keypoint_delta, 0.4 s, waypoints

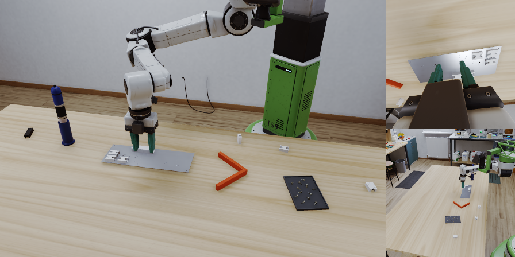R -164 635 904, 1 100 0, -99 1 17, 44. Base. Camera 721, 0 53 85, 100 0 0

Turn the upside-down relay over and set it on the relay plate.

R638503477544484524538507473 B500500500
